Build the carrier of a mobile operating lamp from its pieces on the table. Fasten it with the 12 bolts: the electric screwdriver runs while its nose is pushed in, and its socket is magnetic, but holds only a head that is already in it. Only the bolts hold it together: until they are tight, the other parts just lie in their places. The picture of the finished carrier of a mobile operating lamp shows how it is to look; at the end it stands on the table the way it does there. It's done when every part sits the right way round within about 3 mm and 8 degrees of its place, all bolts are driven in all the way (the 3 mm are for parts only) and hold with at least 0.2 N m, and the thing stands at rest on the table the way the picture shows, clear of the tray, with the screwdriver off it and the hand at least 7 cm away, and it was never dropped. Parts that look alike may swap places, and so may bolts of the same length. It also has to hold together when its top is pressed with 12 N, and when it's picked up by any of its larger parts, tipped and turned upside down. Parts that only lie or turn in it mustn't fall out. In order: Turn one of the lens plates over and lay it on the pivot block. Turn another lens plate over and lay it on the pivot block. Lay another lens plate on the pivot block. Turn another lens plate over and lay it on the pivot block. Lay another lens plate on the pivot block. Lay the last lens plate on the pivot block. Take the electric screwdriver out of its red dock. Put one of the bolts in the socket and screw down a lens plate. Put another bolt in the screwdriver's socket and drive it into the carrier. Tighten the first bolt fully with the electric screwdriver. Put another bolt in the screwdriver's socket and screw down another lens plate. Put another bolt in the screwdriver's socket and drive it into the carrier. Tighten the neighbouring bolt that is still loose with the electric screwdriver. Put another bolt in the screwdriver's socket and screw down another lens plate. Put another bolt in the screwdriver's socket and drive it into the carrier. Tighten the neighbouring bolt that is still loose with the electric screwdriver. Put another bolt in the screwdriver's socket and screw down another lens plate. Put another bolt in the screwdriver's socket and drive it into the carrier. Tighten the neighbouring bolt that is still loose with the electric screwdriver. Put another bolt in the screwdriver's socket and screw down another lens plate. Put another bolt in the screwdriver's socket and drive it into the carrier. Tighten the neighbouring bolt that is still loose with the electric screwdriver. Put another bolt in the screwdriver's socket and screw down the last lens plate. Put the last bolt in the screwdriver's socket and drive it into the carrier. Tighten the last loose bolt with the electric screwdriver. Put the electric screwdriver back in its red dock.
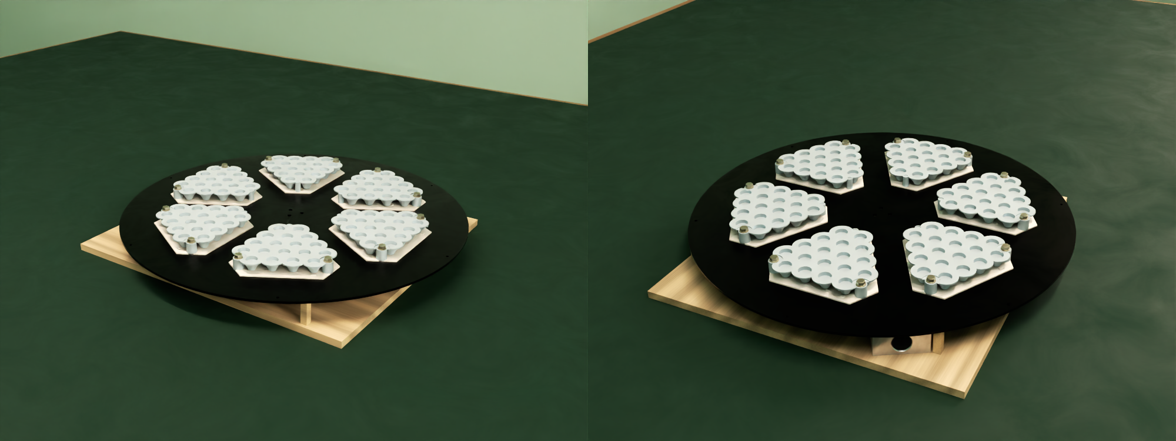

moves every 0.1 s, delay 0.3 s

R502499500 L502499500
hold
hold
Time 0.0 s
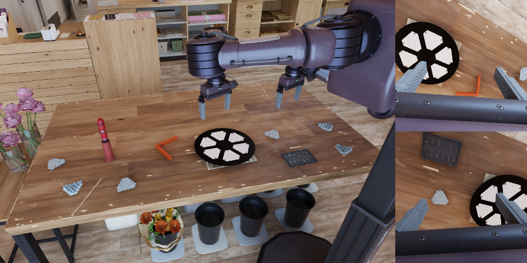C535 R597643515500600500419500442110e671621475 L516637483500600500419500442110e507553413

R501500499
hold
hold
hold
hold
hold
hold
hold
L501499499
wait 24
R502504500e498504501 L502503500
R502511500e498512501 L502511500e500512502
R501518500e498520501 L502519500e500520502
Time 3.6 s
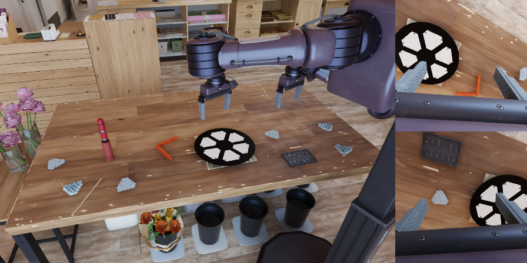C535 R597643515500600500419500442110e671621475 L516637483500600500419500442110e507553413

R501524500e497525501 L501523500e500525502
R501527500e498528501 L501526500e500528501
R502526500e498530501 L501526499e500528501
R502524499e497530501 L502523499e500525501
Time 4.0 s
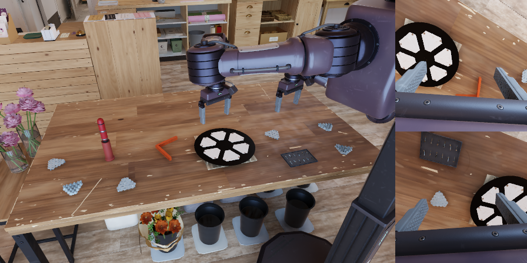C535 R597650515500600500419500442110e671626475 L517643483500600500419500442110e507558413

R502519499e496527501 L502518500e499520502
R502511499e496520502 L502511500
R501503500
L501499499
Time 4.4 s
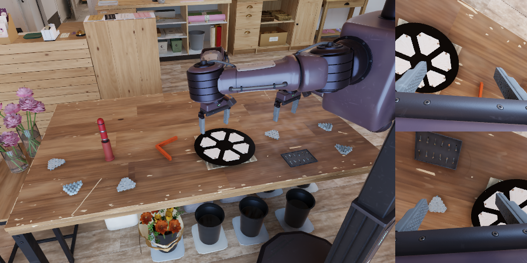C535 R597660515500600500419500442110e671636474 L516654483500600500418500442110e507570413

hold
hold
hold
hold
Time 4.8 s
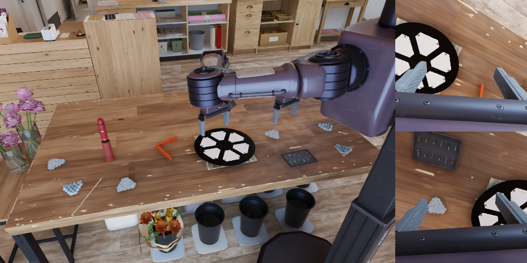C535 R597663515500600500419500442110e671641475 L516657483500600500419500442110e507574413

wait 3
R501499501501500501500
R498499505503499502500
R494499510505497503500
R490499515508495505500
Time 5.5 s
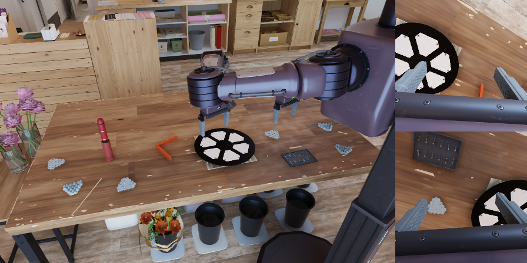C535 R597663515500600500419500442110e671641475 L516657483500600500419500442110e507574413

R487498519511493507500
R484496522513491508500
R480493524515489510500
R476491525517488511500
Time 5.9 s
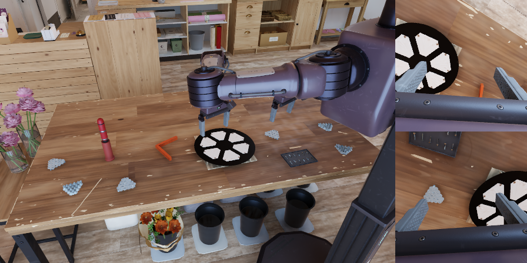C535 R593663520494599510422501437110e672641478 L516657483500600500419500442110e507574413

R474489525517485512500
R473487524517482512500
R473486520517481512500
R474486515517479512500e517486537
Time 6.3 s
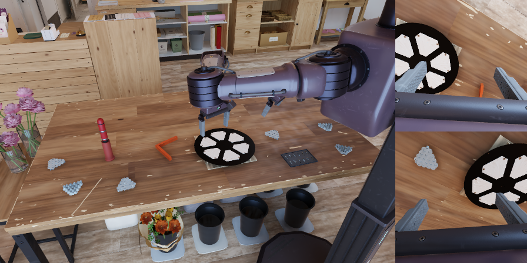C535 R583660531476592531434507425110e676641489 L516657483500600500419500442110e507574413

R476487510516476512500e518483538
R480489505513474510500e518480536
R487492500511474508500e518477534
R494495497509474507500e520474533
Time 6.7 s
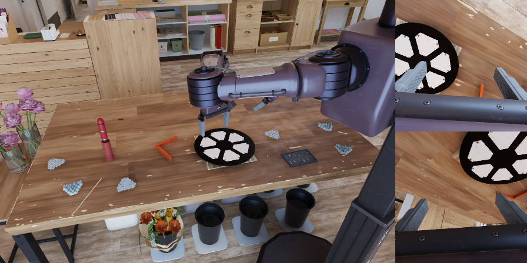C535 R570654540449576541457519412110e683636504 L516657483500600500419500442110e507574413

R501499494506473505500e521472531
R510503493504474503500e521469529
R519505493501476501500e522467526
R527506494499477499500e521466521
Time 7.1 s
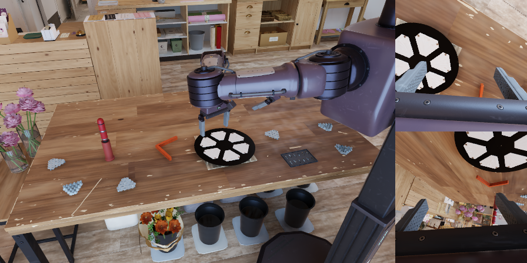C535 R565652540429564530487530405110e692626520 L516657483500600500419500442110e507574413

R533505494497479497500e520466517
R537504495495482496500e519466514
R540502497493484496500e519468511
R542500498492486496500e518470507
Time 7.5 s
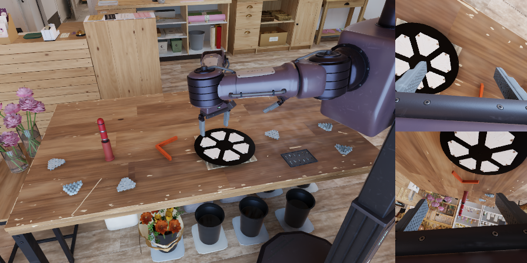C535 R573654537422563500526532409110e702611531 L516657483500600500419500442110e507574413

R542497499491489496500
R540494499491491496500e514475502
R536492499491493496500
R532491499492495497500e511481499
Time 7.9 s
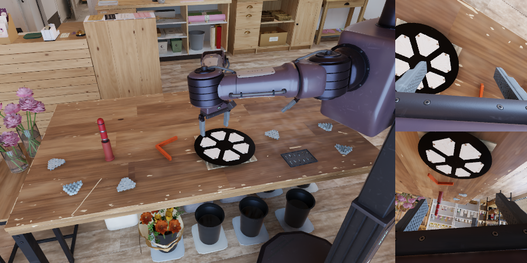C535 R589655536428566479546522414110e711597535 L517657483500600500419500442110e507574413

R528491499493496498500
R523492499494497498500
R517493499495498498500
R512495498496499499500
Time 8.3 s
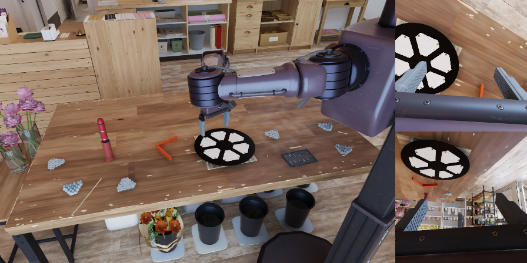C535 R605652536435566463556508417110e718586535 L517657483500600500419500442110e507574413

R507497498
hold
hold
hold
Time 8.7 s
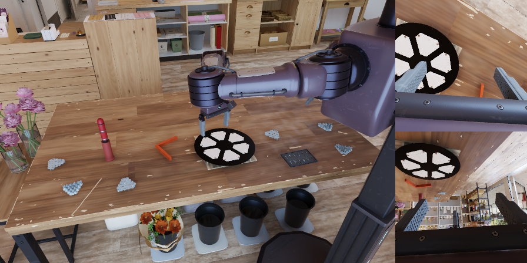C535 R613650536438564456558501419110e721582533 L517657483500600500419500442110e507574413

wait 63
R501501499501500500494 L501499499500501500490
R506510499504499497500 L504498500502506498500e499493499
R512521498508498494500e498499502 L508497500504512495500e499488494
R517531498512497491504 L512496500507519492500e500488489
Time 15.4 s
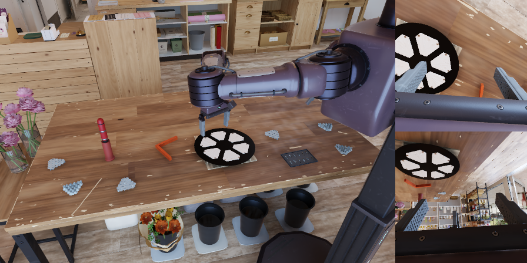C535 R613649536438564455558500419110e722582533 L517657483500600500418500442110e507574413

R521539500515496488500 L515496501509524490500
R523545499516494486500 L517497501511526490500
R524546500517492485500 L518496502513527491500
R525545499517491485500 L518495502515526492500
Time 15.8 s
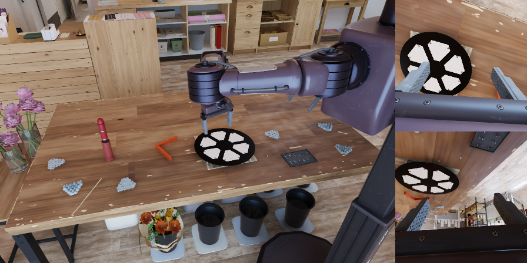C535 R619660536447576463562505422104e721581533 L521655484510599506408512463100e507570409

R525546498516491484500 L518494502516525492500
R525545497515490484500 L517495501517525493500
R525544498515489484500 L517495502518524494500
R523540498513489485500 L517495502519523495500
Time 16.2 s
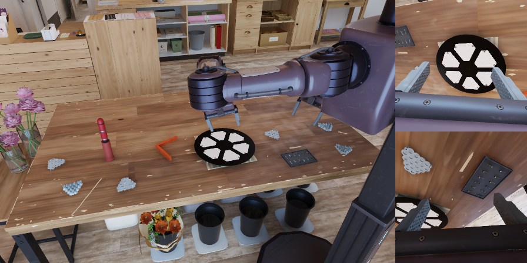C535 R630681536470593480573509432104e718585534 L528654485529594518404528506100e508570402

R519535499510491487500 L516494502520522496500
R511526500506495492500 L516494501521520496500
R503518500502498497500 L517495501522519497500
R501509499 L516495501521517498500
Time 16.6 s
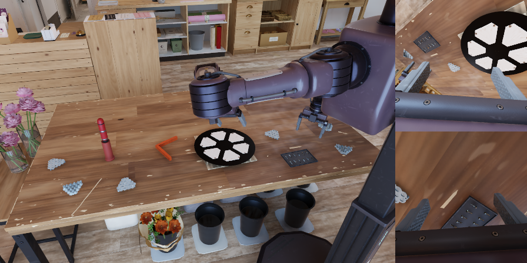C535 R640700536494600497585503447104e711594535 L536652486545584530417528548100e509571395

L515495501519514499500
L511497501515510499500
R500499500 L508498500510506500500
L504498500506503500500
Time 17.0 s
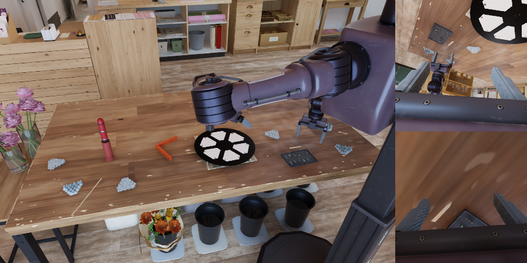C535 R641707536500600500586500449104e707599535 L542650487557572539434513574100e511572389

hold
hold
hold
hold
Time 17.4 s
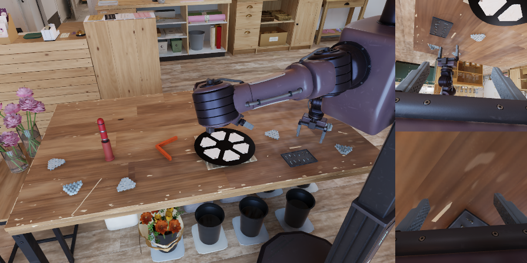C535 R641707536500600500586500449104e707599535 L545649488563564544442499582100e511572387

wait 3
B500500492
B500500478
B500500462
B500500449
B500500440
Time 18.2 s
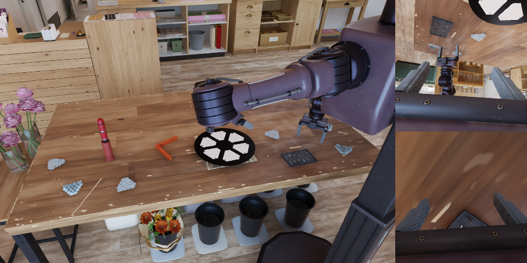C535 R642707536500600500586500449104e708599535 L545649489563564544443500582100e511572388

B500500435
B500500434
B500500437
B500500445
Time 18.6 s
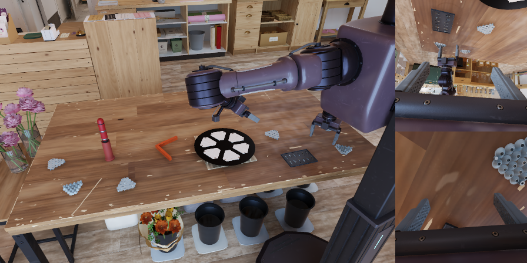C535 R660707533500600500575500434104e722599523 L557649504570564532458500591100e506572407

B500500456
B500500470
B500500486
hold
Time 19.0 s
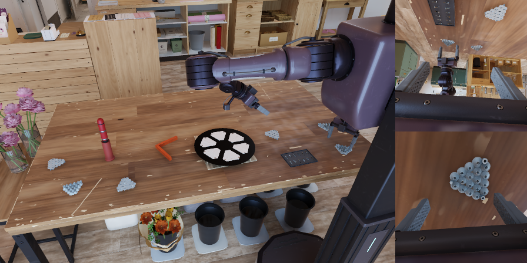C535 R679707527499600500562500422104e739599505 L572649517574564519476500597100e504572433

hold
hold
hold
hold
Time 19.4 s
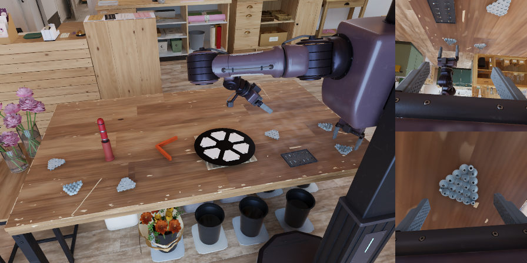C535 R683707526499600500559500419104e743599499 L576649520575564516479500598100e504572441

hold
hold
hold
hold
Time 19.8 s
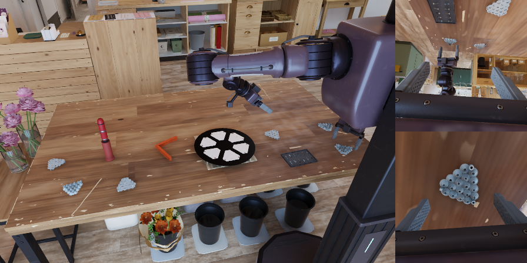C535 R683707526499600500559500419104e743599499 L575649520575564516479500598100e504572441

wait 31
R501500499500503500488
R502501498500510500500
R503502497500517500500
R503503497500521500500
R503503497500523500500
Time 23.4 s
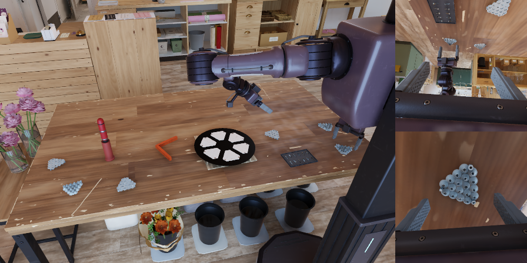C535 R683707526499600500556500417104e743599499 L575649520575564516479500598100e504572441

R503502498500523500500
R504502497500523500500
R504502498500524500500
R504503497500524500500
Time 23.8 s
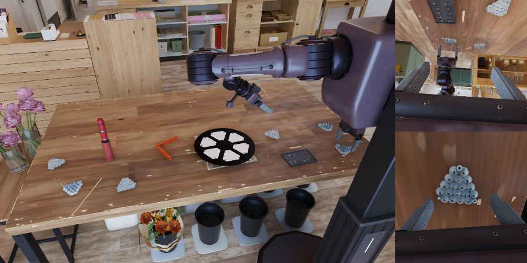C535 R684709525499600500526500403092e743600497 L575649520575564516479500598100e504572441

R504503498500523500500
R504503497500523500500
R504502497500524500500
R504501497500524500500
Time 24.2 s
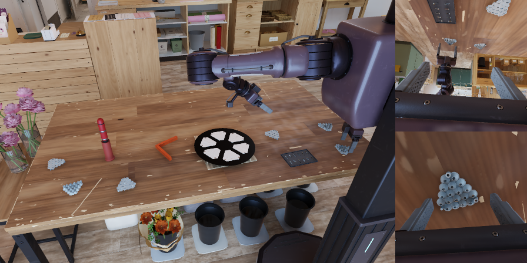C535 R685710524499600500489500401092e744601495 L575649520575564516479500598100e504572441

R504501498500523500500
R503502498500523500500
R503503498500524499500
R503503497500522500500
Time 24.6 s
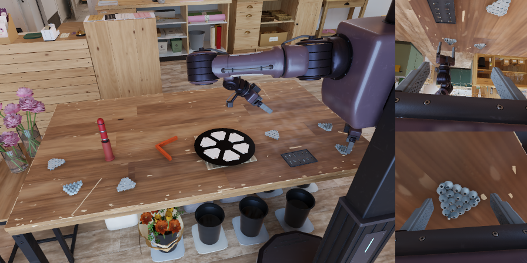C535 R687711523499600500453500412092e745602493 L575649520575564516479500598100e504572441

R503505497501518500500e500501499
R502507498501513500500
R501508499500507500500
R500507499
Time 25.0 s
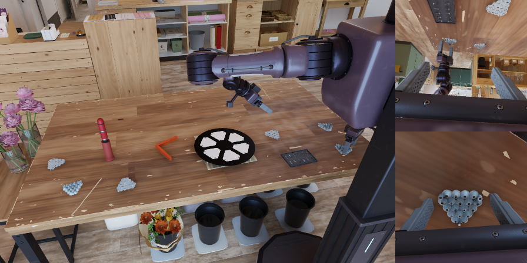C535 R688713522500600500426500433092e745604491 L575649520575564516479500598100e504572441

R500505499
R501503499
R501502499
R500501499500500500460
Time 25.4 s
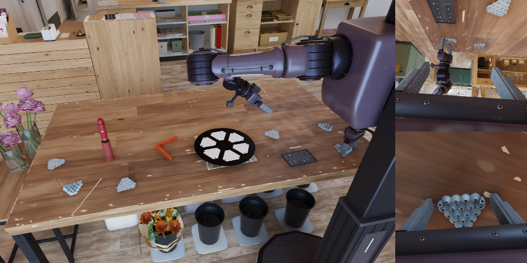C535 R689716522500600500420500440092e745605491 L575649520575564516479500598100e504572441

R500501499500500500460
R500500500500500500460
hold
hold
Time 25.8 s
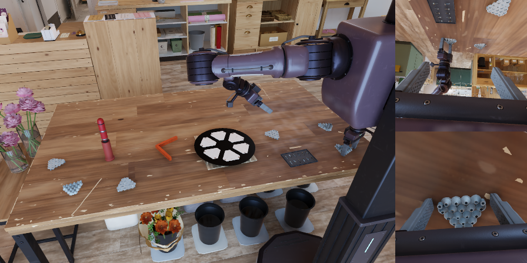C535 R689717522500600500420500440092e744605491 L575649520575564516479500598100e504572441

R501499499500500500460
R501499499500500500490
R501500499501500500490
R500500499501500500490
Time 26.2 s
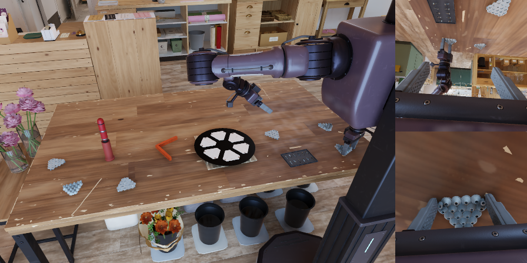C535 R689717522500600500420500440077e744606491 L575649520575564516479500598100e504572441

hold
hold
hold
hold
hold
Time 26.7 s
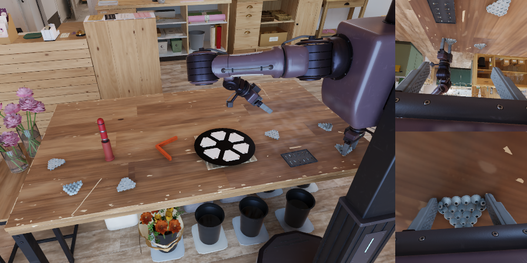C535 R689717522500600501420501440077e744605490 L575649520575564516479500598100e504572441

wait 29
R500494500 L504499502501500498500
R500484500 L511498507503501493500
R497475500499500502500 L519498513505502488500
R491469501498501506500 L527499521508503483500
R480466503497502511500 L531499526509503479500
R468467506496503517500 L532497528510502477500
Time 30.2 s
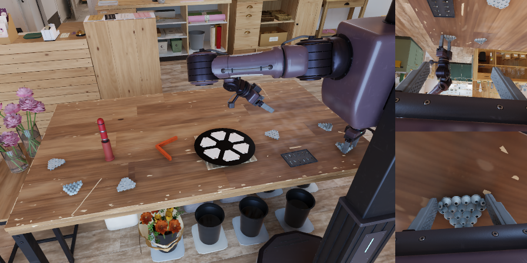C535 R688712522500600501420500440076e745604490 L579649522580558517480498598100e505573442

R460469507494503522500 L531496527510501478500
R456469507493504525500 L528496525510501480500
R455468507493504527500 L524497521509500483500
R455467508493504527500 L517497515506500487500
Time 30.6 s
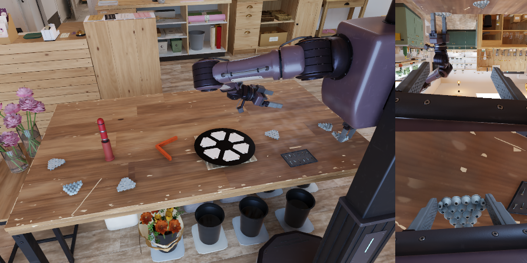C535 R680700524483599497419485443076e749599490 L590648533593531519483492598100e508583453

R455465510492504526500 L510497508504500492500
R454463510491504526500e491509507 L504498503
R454463509491503526500 L500499500500499499500
R456464508492503526500
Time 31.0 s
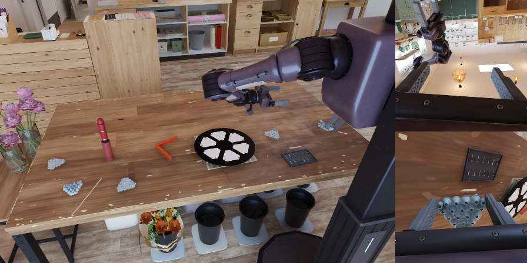C535 R657684528442581488432444452077e749598490 L601647543598502519481484597100e516597462

R458465508491503526500
R459463510491502526500
R459463512491501525500
R460466510491501523500
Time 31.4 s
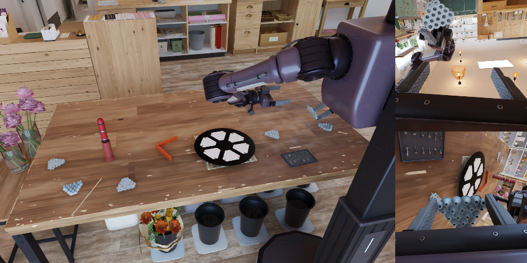C535 R637667532415550482458416465077e744604492 L602647544598500520480483597100e517598462

R465471507492501520500 L500500499
R475479505494501515500
R486486503497501509500
R495494500499500504500
